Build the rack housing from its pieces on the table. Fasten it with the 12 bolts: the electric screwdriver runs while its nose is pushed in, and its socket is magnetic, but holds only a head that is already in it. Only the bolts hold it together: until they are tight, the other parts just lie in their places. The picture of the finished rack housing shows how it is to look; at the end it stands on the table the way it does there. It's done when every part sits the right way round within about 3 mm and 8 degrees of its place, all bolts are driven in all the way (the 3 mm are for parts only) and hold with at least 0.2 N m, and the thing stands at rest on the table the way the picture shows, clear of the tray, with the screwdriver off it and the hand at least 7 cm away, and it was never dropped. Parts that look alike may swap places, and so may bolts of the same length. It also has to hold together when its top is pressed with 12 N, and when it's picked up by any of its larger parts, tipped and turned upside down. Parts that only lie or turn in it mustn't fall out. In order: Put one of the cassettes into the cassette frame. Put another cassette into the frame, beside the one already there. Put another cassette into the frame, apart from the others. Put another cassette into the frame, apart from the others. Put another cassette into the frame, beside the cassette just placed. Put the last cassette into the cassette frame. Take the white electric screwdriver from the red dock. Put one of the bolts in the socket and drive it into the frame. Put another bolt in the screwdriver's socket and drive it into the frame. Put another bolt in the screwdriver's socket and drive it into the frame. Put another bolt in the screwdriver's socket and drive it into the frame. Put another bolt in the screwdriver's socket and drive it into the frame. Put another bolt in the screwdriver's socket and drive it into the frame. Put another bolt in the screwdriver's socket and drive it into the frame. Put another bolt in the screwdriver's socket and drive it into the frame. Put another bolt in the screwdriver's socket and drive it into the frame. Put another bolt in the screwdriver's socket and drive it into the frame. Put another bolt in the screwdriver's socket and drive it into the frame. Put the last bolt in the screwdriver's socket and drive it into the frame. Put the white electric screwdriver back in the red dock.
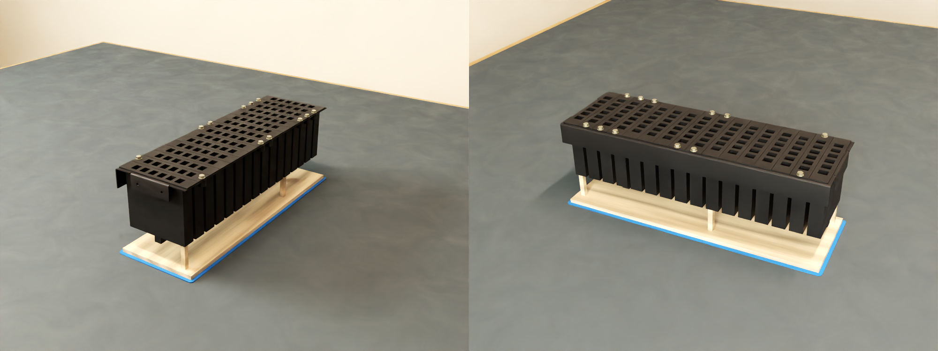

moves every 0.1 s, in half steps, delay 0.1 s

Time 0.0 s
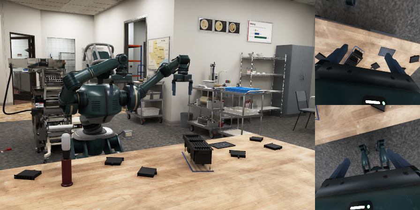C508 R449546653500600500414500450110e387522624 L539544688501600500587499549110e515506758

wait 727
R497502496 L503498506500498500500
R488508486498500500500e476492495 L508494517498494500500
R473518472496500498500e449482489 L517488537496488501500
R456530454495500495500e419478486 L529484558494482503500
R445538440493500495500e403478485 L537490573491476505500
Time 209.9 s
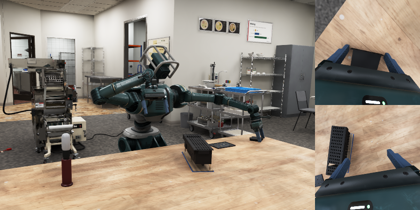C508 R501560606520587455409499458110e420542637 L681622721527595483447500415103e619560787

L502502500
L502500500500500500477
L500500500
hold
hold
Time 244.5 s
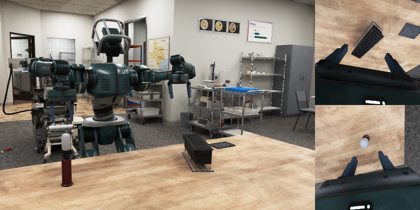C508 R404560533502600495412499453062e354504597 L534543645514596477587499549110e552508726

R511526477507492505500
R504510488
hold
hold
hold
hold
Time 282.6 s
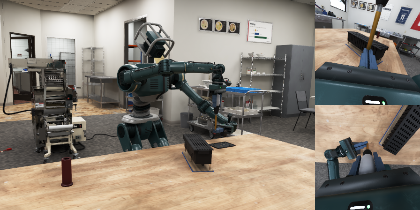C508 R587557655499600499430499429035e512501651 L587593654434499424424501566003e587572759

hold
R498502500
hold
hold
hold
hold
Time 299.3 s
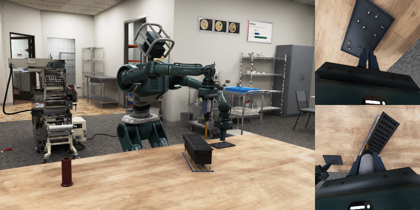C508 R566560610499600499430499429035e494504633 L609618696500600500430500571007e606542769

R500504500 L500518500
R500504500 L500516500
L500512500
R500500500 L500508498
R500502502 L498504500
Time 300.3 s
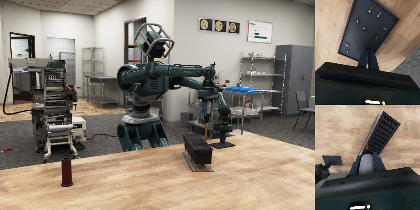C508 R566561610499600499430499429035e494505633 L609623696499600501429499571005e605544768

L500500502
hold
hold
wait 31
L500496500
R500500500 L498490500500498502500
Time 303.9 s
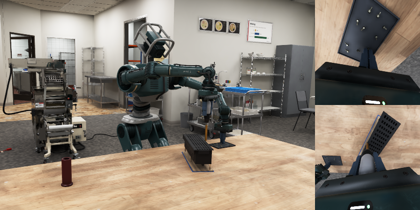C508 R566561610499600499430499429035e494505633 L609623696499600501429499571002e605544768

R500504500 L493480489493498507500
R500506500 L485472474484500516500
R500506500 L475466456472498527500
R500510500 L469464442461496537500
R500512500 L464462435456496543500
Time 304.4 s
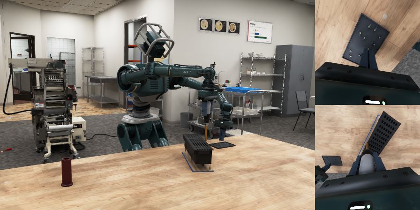C508 R566562610499600499430499429035e495506633 L605616689484598485428499570002e606544770

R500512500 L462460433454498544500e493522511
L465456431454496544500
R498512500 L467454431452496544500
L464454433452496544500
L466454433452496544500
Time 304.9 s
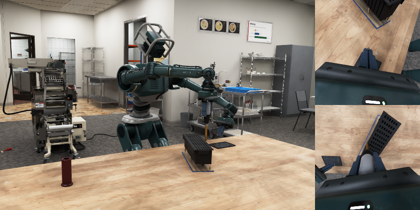C508 R566563610500600499430499429035e494506633 L595604671450567446426499568002e603552772

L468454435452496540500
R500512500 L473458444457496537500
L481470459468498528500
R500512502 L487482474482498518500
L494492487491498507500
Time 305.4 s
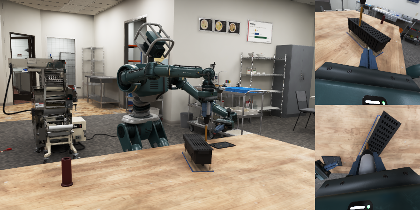C508 R566563610499600499430499429035e494506633 L588593656436524427425500566002e594566765

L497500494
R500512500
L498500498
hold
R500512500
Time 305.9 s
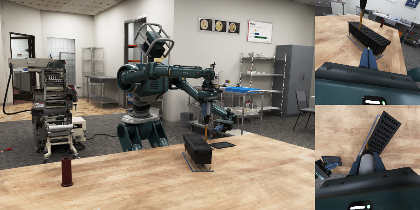C508 R566563610499600499430499429035e494506633 L587592655436521426424501565002e592567764

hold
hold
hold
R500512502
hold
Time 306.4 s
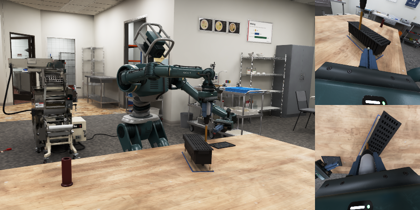C508 R566563610499600499430499429035e494506633 L587593655436521426424500565002e592567764

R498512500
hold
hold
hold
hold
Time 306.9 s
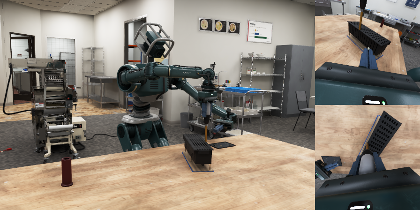C508 R566563610500600499430499429035e494506632 L587593655436521426424500565002e592567764

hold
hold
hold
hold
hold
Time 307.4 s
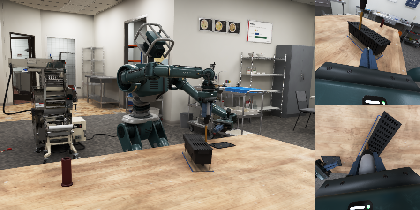C508 R566563610500600499430499428035e494506632 L587593655436521426424500565002e592567764

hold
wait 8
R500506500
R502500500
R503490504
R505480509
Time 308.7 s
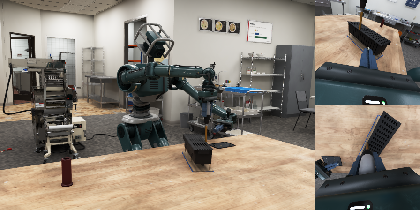C508 R566563610499600499430499429035e494506633 L587593655436521426424500565002e592567764

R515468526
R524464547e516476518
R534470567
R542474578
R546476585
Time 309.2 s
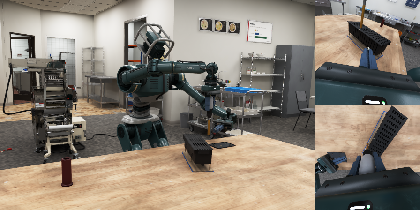C508 R572556622499600499430499429035e498502636 L587593655436521426424500565002e593568764

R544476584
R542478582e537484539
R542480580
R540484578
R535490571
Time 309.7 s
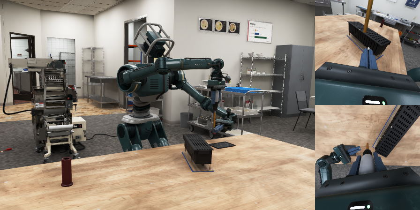C508 R584550645499600499430499429035e508499647 L587593655436521426424500565002e592567764

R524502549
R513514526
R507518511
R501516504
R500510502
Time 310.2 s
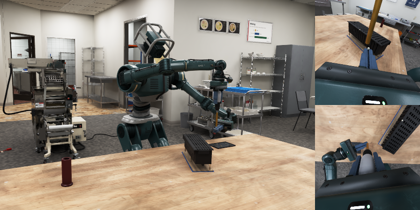C508 R588552654499600499430499429035e513500654 L587593655436521426424500565002e592567764

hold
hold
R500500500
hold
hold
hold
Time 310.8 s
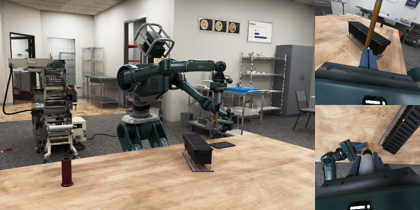C508 R588554654499600499430499429035e513501653 L587593655436521426424500565002e592567764

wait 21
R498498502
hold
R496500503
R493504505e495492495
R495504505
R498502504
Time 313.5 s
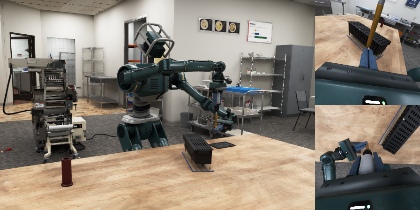C508 R587554655499600499430499429035e512500652 L587593655436521426424500565002e592568764

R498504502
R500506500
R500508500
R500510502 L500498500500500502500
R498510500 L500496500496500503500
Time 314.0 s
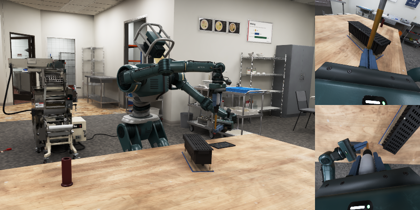C508 R587556655499600499430499429035e512500652 L587593655436522426424500565002e592568764

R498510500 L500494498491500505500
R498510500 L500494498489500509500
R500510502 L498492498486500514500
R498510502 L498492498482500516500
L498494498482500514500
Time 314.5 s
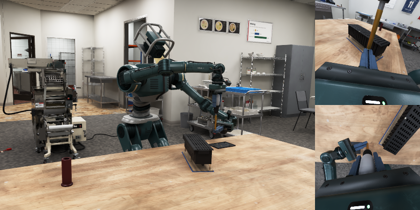C508 R587557655500600499430499429035e512501651 L587593655435513425424500565002e590570763

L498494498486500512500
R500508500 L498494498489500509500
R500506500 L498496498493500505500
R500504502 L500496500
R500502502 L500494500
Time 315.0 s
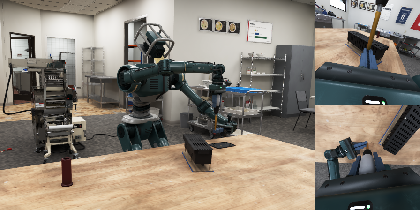C508 R587557655499600499430499429035e512501651 L587593654435499424424500565003e586573759

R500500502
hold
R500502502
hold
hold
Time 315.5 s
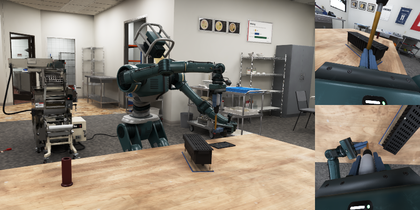C508 R587556655499600499430499429035e512501652 L587593654435498424424500565002e586573759

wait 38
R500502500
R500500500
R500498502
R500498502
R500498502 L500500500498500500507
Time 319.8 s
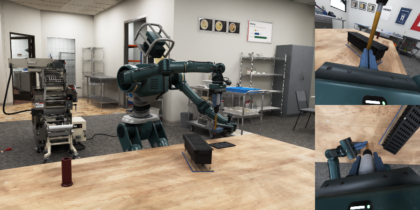C508 R587556655499600499430499429035e512501652 L587593654435498424424500565002e586573759

R500498500
hold
hold
R500496500
R500492500
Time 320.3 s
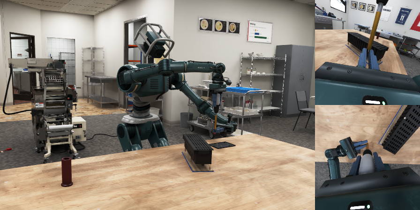C508 R587556655499600499430499429035e512501652 L587592654435498424424501565008e586573759

R498484498
R491478493 L502502502
R480476481 L503506506502498500500
R462484463 L509510511507494495500
R448494447e450484449 L516514518515488490500e518490547
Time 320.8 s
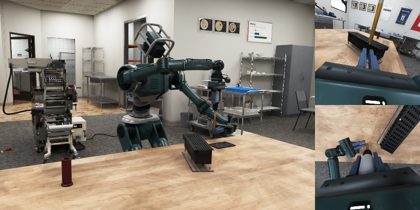C508 R584552652499600499430499429035e510499650 L587593655436499424424500564008e586574760

R438502434 L523520525527478481500
R433506429 L528526532535472476500
R431506429500500502500e434496451 L532528536544468475500
R434504431 L532528536547466476500
R443504438 L530522534543468481500
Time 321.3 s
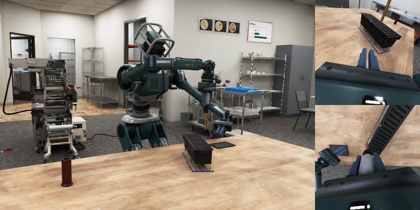C508 R567553634499600499430499429035e494497635 L594600663458536416410499544008e594567778

R449506445 L526520534538470485500
R454504450e456500480 L524518531536474488500
R459502456 L522516529533478492500
R463500461 L519514527531480496500e512472498
R463500461 L517512524529480496500e494514503
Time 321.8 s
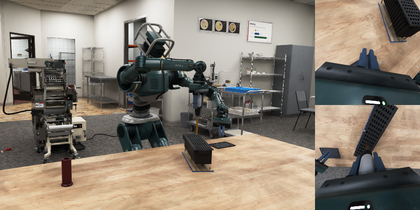C508 R554554619499600499430499429035e480497628 L601605672484567427402499521008e605547784

R468502466 L512510518525482495500e471564504
R479502477 L512510518523484497500e456592500
R484504484 L516510520522486499500e448590493
R486504484 L516510520520486499500e450576483
R484504484 L514510520520486499500e454564478
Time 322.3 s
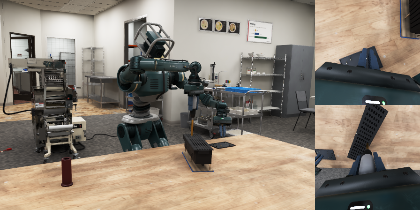C508 R547555612499600499430498429035e474498625 L605607678496582442400498505008e597562784

R484506484 L512510520520486499500e457554472
R487510488 L515512526530480500500e448556453
R491518493 L521516541544470504500e435558423
R495518495 L522520549551464509500e437544411
R498512498 L520522551553464511500e451522411
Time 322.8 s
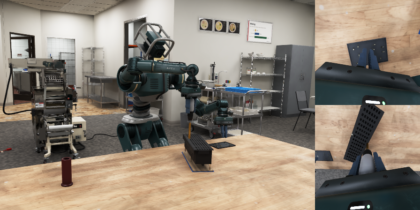C508 R544559609499600499430498429035e471500623 L610611687503595469401498483008e583579773

R500506500 L515524540545472510500e469508429
R500502500 L509524527531482508500e482500453
R500500500 L504522515518490504500
R500502500 L501518504e488504486
L500510498
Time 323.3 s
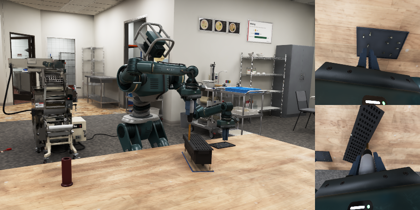C508 R544561608499600499430498429035e471501623 L612617695499600499407499463008e575582757

hold
R500504498
hold
hold
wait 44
R502502500 L500504500
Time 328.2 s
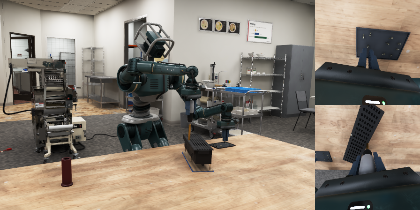C508 R544561608499600499430499429035e471501623 L612618695499600499407499464008e573582756

L500508500
R504502499 L500514500
L500518500
R502500498 L500516500
R502498498 L500512500
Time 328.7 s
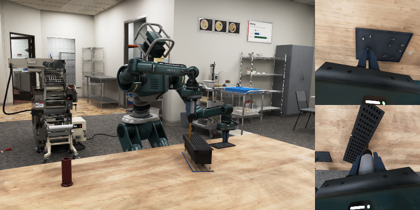C508 R544561608498600499430498429035e471501623 L612621695499600499407499464008e573583756

R502498498498500498500 L500508500
R500500500 L500506500
R498502500
R498502502 L500502500502500500497
R498504502
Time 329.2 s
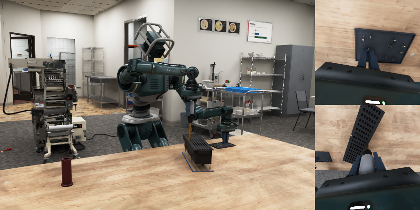C508 R544562608499600499430499429035e471501623 L612623695499600499407499464008e572583757

R498508500
R498512500
R498514500
L500500500500500500497
R498512500
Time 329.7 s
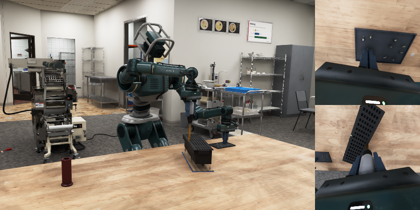C508 R544563608499600499430499429035e470502623 L612623695499600500407499464002e573583756

hold
L500502500500500500507
hold
R498512500
hold
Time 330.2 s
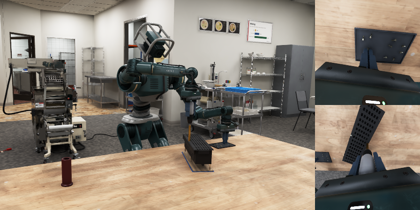C508 R544563608500600498430499429035e470502623 L612623695499600500407499464002e572583756

hold
R498512500
hold
R498514498
hold
